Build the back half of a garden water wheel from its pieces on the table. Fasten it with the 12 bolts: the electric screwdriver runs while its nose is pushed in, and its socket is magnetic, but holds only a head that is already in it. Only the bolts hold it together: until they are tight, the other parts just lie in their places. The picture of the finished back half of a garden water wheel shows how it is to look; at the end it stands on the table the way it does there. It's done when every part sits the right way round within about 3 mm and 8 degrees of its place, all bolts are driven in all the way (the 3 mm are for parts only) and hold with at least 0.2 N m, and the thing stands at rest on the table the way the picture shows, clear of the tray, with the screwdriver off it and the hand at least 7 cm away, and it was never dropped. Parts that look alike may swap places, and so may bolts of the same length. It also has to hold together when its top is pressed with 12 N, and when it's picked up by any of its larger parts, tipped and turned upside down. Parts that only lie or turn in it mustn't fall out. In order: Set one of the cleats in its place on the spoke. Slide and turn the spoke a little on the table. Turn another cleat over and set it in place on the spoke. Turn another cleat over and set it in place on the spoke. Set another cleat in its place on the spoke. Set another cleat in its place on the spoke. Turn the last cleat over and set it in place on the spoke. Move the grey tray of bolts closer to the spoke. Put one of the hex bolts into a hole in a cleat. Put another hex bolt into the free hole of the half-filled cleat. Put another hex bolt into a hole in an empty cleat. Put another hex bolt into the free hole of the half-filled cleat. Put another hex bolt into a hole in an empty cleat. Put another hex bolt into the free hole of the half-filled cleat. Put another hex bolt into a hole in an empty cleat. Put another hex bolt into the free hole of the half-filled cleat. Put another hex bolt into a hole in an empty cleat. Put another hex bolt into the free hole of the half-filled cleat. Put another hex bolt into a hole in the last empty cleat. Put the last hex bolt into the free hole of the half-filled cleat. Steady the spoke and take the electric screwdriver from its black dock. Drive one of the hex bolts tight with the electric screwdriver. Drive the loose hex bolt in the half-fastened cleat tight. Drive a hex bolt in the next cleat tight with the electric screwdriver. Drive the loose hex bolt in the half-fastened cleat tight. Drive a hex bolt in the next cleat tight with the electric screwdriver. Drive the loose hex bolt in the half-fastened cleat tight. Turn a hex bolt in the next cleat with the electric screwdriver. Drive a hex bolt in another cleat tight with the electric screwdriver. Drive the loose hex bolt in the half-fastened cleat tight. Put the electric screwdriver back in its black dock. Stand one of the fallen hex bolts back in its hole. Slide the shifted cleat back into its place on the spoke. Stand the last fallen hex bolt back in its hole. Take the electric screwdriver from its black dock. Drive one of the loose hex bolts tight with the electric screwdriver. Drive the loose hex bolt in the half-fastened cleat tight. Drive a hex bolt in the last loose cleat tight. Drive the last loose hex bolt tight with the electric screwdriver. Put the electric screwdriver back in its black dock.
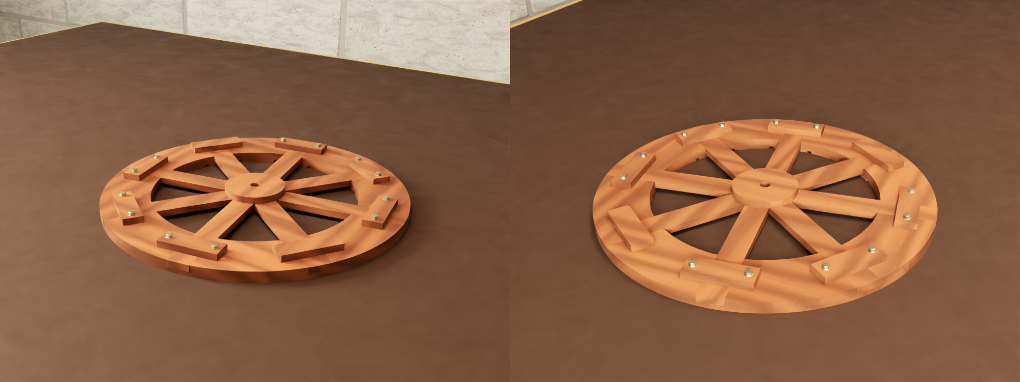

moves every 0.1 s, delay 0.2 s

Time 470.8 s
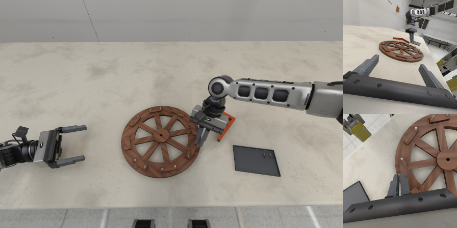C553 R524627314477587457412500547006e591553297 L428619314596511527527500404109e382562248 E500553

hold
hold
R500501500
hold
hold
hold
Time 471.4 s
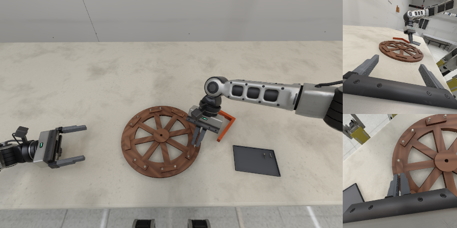C553 R524627314477586455412500547006e590555297 L428619314596511527527500404109e382562248 E500553

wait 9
R500501501
hold
R499501501
R499502501500499500500
hold
R500501500500498499500
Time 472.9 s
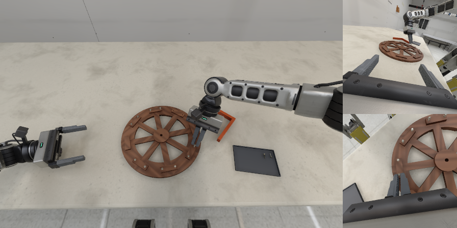C553 R523628315477586455411501546006e589555298 L428619314596511527527500404109e382562248 E500553

R500501500500497500500
R500501501500497500500
R500500500500497500500
R500500500501497500500
R500501500500497500500
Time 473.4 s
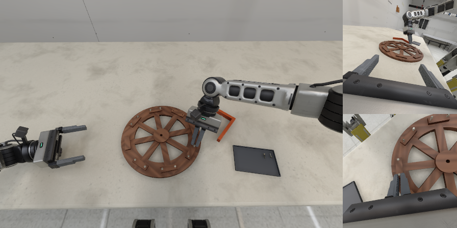C553 R523629315479586454410501543006e587555298 L428619314596511527527500404109e382562248 E500553

R499501500500497500500
R499501500500497500500
R500500500500497500500
R500500500500497500500
R500500500500497500500
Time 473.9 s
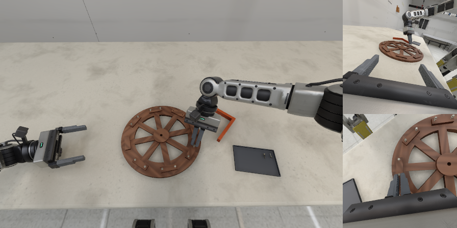C553 R523629315482586453407501537006e586555299 L428619314596511527527500404109e382562248 E500553

R500500501500497500500
R500501501500498500500
R500501500500498500500
hold
R500500500500499500500
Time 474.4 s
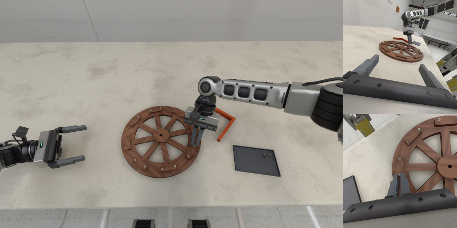C553 R523629315484586452405501533006e584556300 L428619314596511527527500404109e382562248 E500553

hold
hold
hold
hold
hold
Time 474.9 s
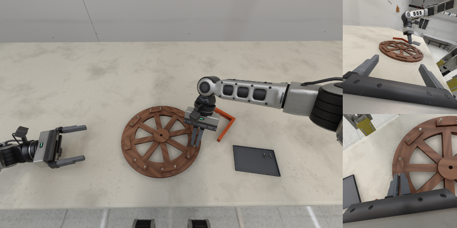C553 R523629315485586452405501531006e584556300 L428619314596511527527500404109e382562248 E500553

R500501500
R500503500
R500503500
R500503500500500500515e498498502
R500502500500500500505
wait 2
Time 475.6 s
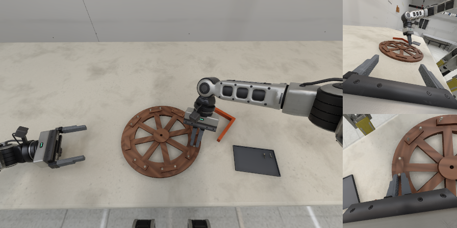C553 R523630315485586452405501531021e583555300 L428619314596511527527500404109e382562248 E500553

hold
R500499500
R500498500
R500495501
R501493502
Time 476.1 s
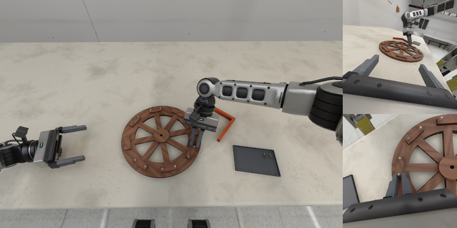C553 R523630315485586452405501531011e584555300 L428619314596511527527500404109e382562248 E500553

R501490502
R500489502
R500490502
R500492501
hold
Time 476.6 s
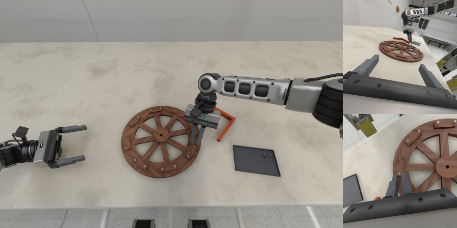C553 R523625316485586452405501531011e585553300 L428619314596511527527500404109e382562248 E500553

hold
R500500500
hold
hold
hold
hold
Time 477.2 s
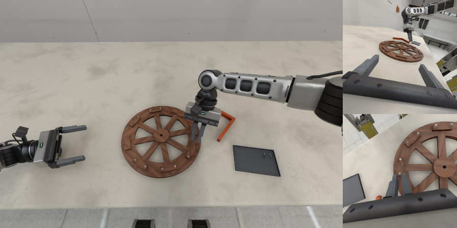C553 R523624316485586452405501531011e585552301 L428619314596511527527500404109e382562248 E500553

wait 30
R501498499501500500500
R504496498503500499500
R511494498506500499500
R520494496511499498500
R528494494517498497500
R535495491521498497500
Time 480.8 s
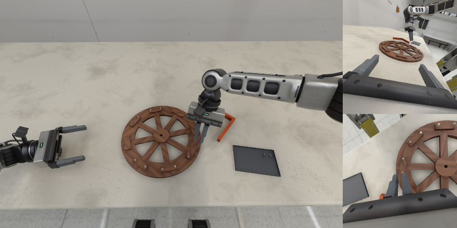C553 R530621315488593464405499530011e592549298 L428619314596511527527500404109e382562248 E500553

R541496489524498496500
R545496487526497495500e545482463
R544496486527497495500
R544497487527497495500
R546502488527497494500
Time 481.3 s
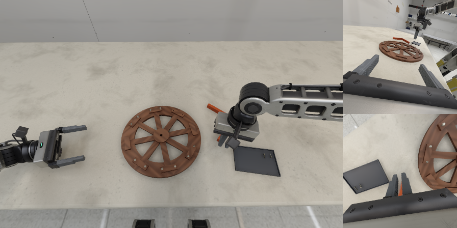C553 R551619309496600506403494525011e616541280 L428619314596511527527500404109e382562248 E500553

R547505490527497493500
R544507491526497493500
R542507492525498494500
R540507492524498493500
R537507493522498493500
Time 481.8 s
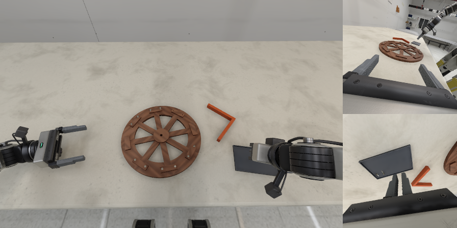C553 R576622303505585553402495518011e630537251 L428619314596511527527500404109e382562248 E500553

R529507495519498494500
R521507496515498496500
R513505497509499498500
R507503499505499499500
hold
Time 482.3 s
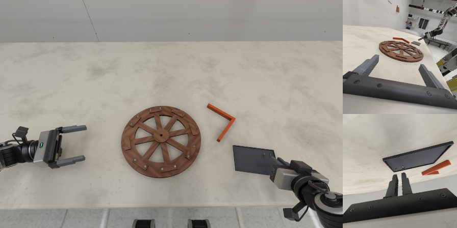C553 R591626300510564576401499514011e631537244 L428619314596511527527500404109e382562248 E500553

R500500500
hold
hold
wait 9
R501501502500501500500
R502503505
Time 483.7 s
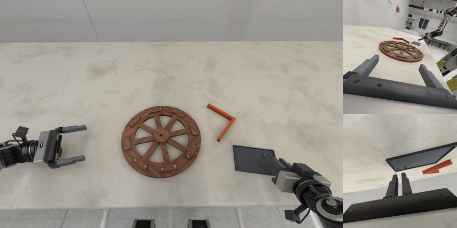C553 R591626300510563577401500513011e631537244 L428619314596511527527500404109e382562248 E500553

R502506509500502499500
R502508513500503499500
R502507514500502500500
R502506510
R500505506
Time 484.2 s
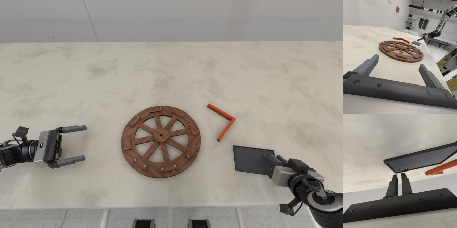C553 R592629305513563577401500517011e630540248 L428619314596511527527500404109e382562248 E500553

R499504504
R499503503
R499502501
R498501500
R497501500500501500500
